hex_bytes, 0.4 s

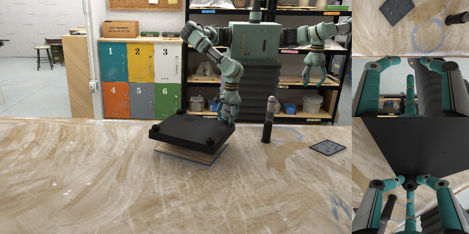R 253 522 1249, 1 100 -3, -13 3 99, 28, tips 0 -22 146, 19 11 146, -20 11 147. L 661 372 1378, 0 100 0, -89 0 -46, 49, tips 0 33 147, 28 -16 146, -28 -16 147. Base. Camera 641, 0 38 93, 100 -1 0

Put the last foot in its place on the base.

800800800800800800C2A80D70B8548E58888636F28A9887800800800800800800A7C800800800800800800800800800800800800
